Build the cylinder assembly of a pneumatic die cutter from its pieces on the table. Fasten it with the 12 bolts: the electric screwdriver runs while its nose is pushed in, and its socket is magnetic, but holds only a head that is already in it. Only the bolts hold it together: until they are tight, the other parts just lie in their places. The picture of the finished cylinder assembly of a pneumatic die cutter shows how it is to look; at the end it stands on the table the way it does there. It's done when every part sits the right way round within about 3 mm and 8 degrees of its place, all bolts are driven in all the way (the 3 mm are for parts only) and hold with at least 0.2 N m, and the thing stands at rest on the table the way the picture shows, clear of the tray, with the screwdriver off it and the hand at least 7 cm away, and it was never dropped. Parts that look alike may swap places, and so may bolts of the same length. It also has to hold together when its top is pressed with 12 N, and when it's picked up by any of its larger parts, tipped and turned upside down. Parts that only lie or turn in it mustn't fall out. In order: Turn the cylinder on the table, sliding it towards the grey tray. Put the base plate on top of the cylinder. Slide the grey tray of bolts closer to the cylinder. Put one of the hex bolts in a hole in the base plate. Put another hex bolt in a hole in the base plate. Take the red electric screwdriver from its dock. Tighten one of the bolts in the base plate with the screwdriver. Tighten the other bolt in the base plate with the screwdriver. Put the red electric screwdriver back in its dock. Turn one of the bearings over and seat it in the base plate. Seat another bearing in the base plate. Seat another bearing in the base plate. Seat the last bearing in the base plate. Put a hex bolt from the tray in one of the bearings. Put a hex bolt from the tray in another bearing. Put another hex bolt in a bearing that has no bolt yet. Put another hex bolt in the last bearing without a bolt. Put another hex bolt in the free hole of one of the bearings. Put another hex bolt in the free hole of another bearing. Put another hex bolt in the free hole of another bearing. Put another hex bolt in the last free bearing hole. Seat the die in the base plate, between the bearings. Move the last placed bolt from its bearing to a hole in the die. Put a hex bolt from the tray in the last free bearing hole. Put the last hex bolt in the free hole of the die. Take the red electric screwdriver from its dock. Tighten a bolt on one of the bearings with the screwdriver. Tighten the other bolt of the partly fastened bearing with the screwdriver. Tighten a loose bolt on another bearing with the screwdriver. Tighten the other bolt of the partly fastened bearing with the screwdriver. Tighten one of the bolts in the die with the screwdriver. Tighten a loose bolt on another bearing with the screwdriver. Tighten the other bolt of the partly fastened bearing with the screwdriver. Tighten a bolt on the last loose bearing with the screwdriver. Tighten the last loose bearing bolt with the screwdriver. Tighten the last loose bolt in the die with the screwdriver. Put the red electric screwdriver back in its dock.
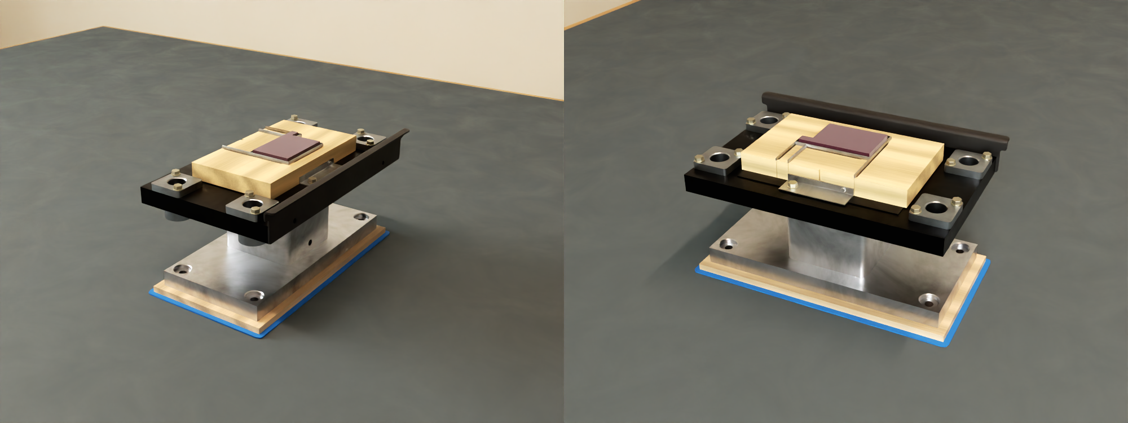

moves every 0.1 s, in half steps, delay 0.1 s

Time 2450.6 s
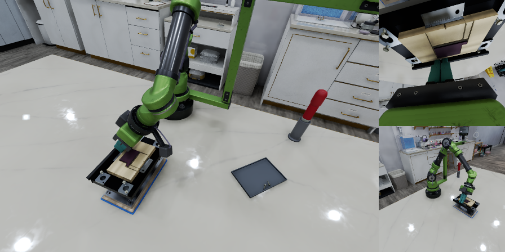C542 R459601335445582516464494407005e505503383

hold
R498502498
R500502498500498500500
R502500498498494500500
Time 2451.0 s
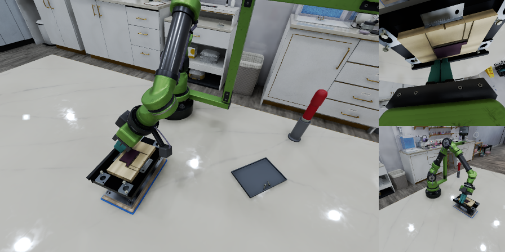C542 R459601335446582516464494407005e505503383

R502500500498492500500
R502502500500490500500
R502502502500490500500
R502502502500490500500
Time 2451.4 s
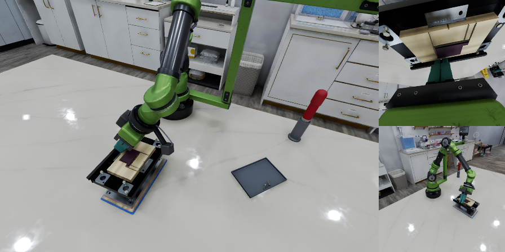C542 R459601335444582512470493405005e505502384

R500502502
R500502502502498498500
R498502502
hold
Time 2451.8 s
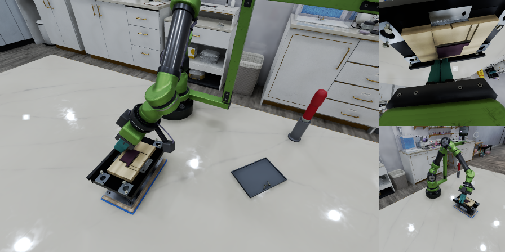C542 R458601335444582510474493404005e505501385

R498502500
hold
R500500500
R500502502
R500502502500504500500
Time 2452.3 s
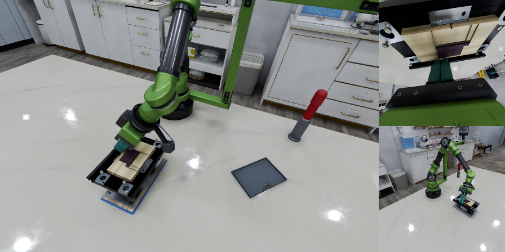C542 R458601335444582510473494404005e504502385

R502502502500510500500
R500502502500512500500
R500502502500514500500
R502500502500510500500
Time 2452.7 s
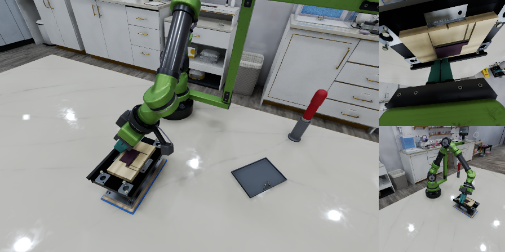C542 R459601335445582513467493406005e505502384

hold
R500502502502502500500
hold
hold
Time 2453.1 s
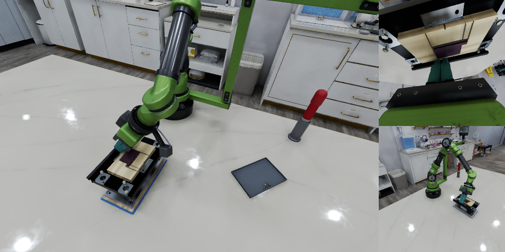C542 R459601335445582516464494407005e505503383

hold
hold
hold
R500502502500500500514
R500502502500500500506
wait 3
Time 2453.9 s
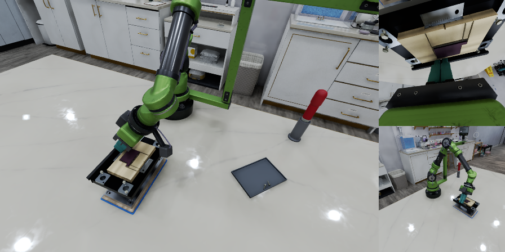C542 R459601335445582515464493407005e505503383

hold
hold
hold
hold
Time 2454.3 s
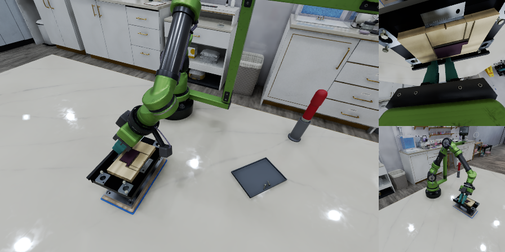C542 R458601335445582516464494407017e505503383

hold
hold
hold
hold
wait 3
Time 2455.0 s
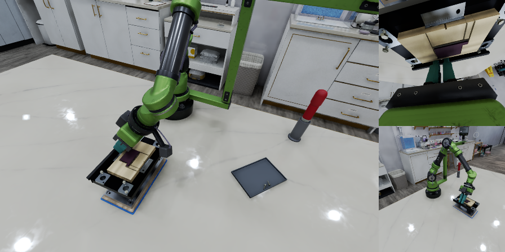C542 R458601335445582516464494407012e505503383

hold
hold
hold
hold
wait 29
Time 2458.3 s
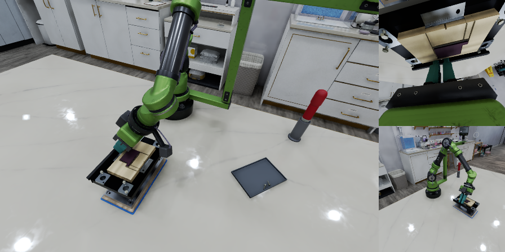C542 R458601335445582516464494407012e505503383

hold
hold
hold
hold
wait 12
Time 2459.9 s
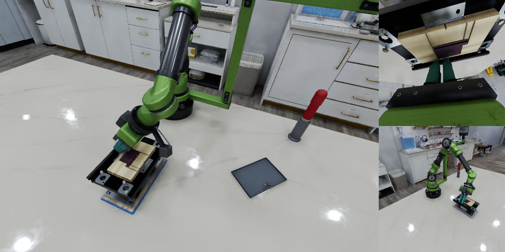C542 R458601335445582516464494407012e505503383

hold
hold
hold
hold
hold
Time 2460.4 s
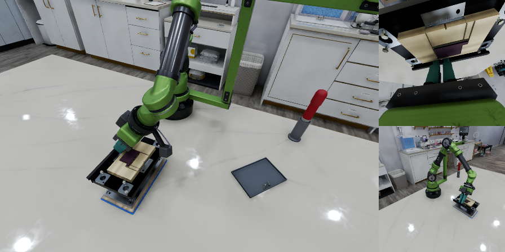C542 R458601335445582516464494407012e505503383

hold
hold
hold
hold
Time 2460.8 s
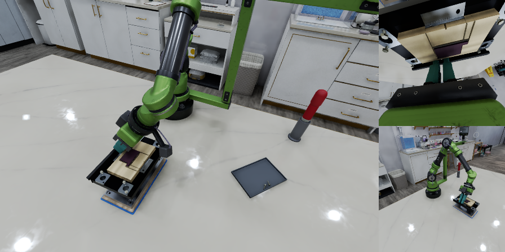C542 R458601335445582516464494407012e505503383

hold
hold
hold
hold
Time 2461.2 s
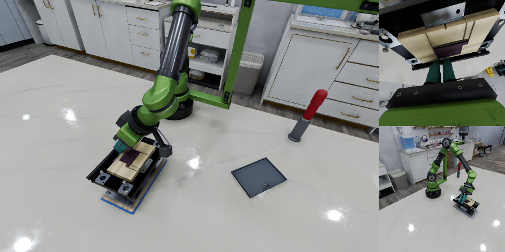C542 R458601335445582516464494407012e505503383

hold
hold
hold
hold
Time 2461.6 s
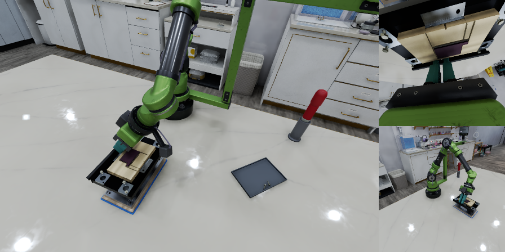C542 R458601335445582516464494407012e505503383

hold
hold
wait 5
R502498498
R509482495
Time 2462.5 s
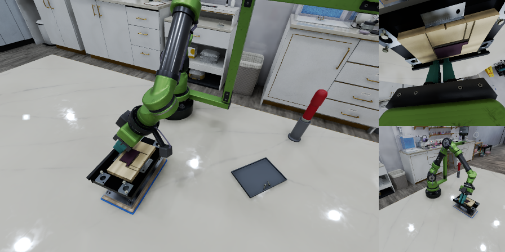C542 R458601335445582516464494407011e505503383

R519462493
R542458483499492496500
R564466468499482492500e486488522
R578476461500474488500
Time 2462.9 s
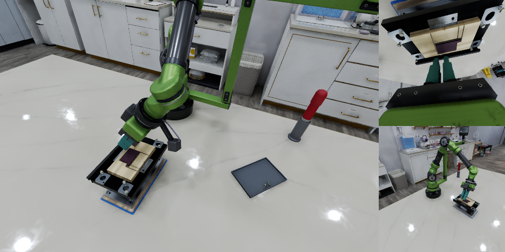C542 R465594332446583513468494406011e505501387

R582484457498470487505
R586494460498466486500
R585500464500466486500
R589504467500468486500e501502496
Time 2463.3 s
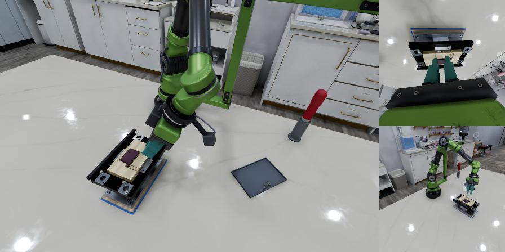C542 R481591325452588502487495401016e504500389

R592508473500468486500
R593508479502468486500
R598508484503466484500
R597508488505466485500
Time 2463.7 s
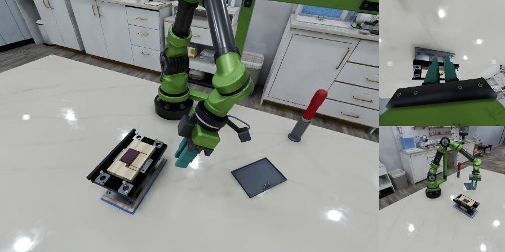C542 R501593318462592492511496401016e506500388

R594510494504468487500
R592514497506468487500
R589518499506466487500
R589522503506466487500e508512479
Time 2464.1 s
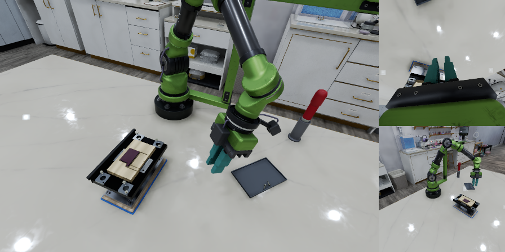C542 R524595317476596488538498408016e509502386

R590524507508468487500
R586524509508468489500
R581528512508468489500
R575530513510468490500
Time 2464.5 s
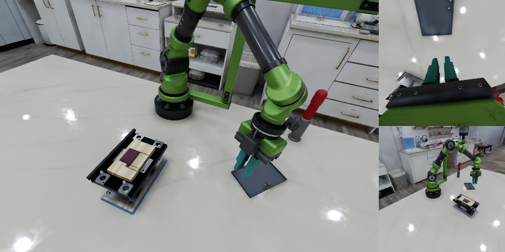C542 R544601318487599489560499420016e512505381

R571532514512466490500
R568536518512466490500
R566538519510468490500
R556540518509474493500
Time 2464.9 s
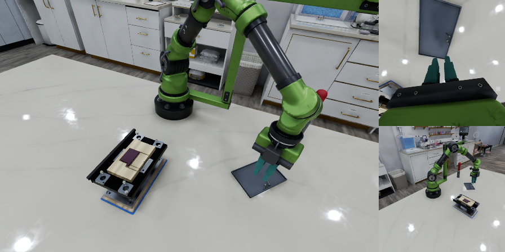C542 R559608322496600496578500437016e516510375

R540544513507480495500
R523540508
R508528503500496498500
R502518502
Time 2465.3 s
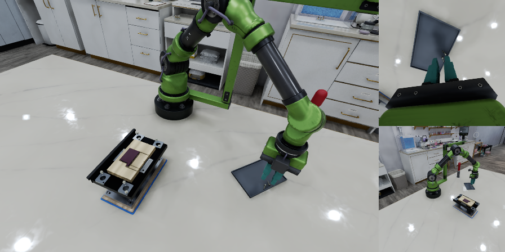C542 R566616324500600500585500447016e520516370

R500510500
R500506500
hold
hold
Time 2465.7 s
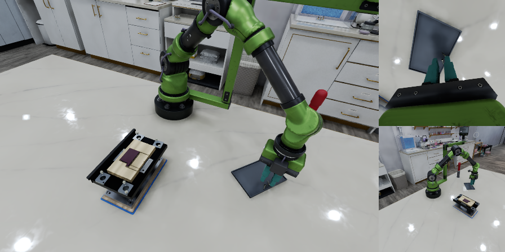C542 R567619325500600500585500448016e521517369

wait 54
R495506495
R488514488
R486518485502502500500e491512482
R491518490
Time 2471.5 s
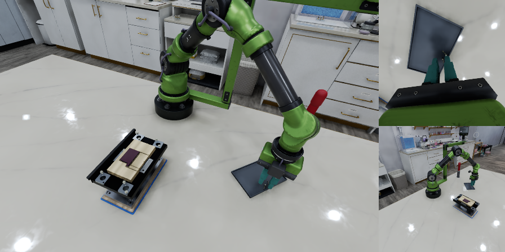C542 R565621323500600500585500448016e521518368

R496514497
R500508498
hold
hold
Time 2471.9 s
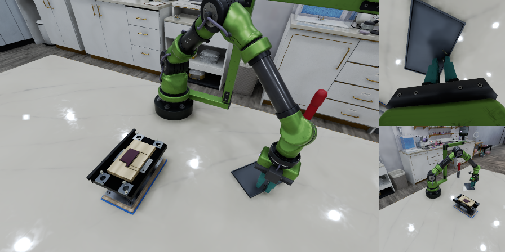C542 R564623322500600500585500447016e520520366

R498500500500492500500
R496500499500482500500
R496500499500478500500
R498500500500476500500
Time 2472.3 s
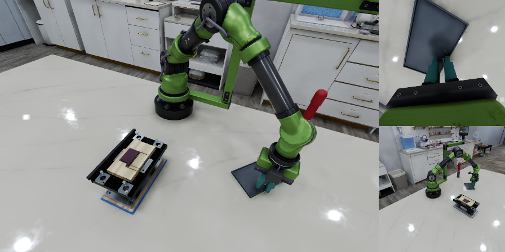C542 R564623322500600500589500455016e520520366

R498500502500474500500
R496502501500474500500
R496502499500474500500
R496502499500474500500
